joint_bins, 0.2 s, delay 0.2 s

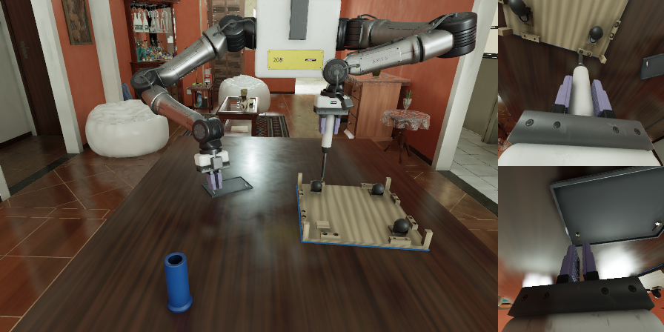R joints 38 56 -71 109 -130 64 -155, 435 -274 38, 20 11 -97, -50 86 0, 9. L joints 91 29 -110 126 77 -73 -82, 373 79 206, 3 -1 -100, 0 -100 1, 30. Torso joints 384. Base. Camera 1295 -159 466, -92 -1 -39, -1 100 1

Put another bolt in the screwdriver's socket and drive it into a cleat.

128 128 128 128 128 128 128 26 128 128 128 128 128 128 128 3 128 128 128 128
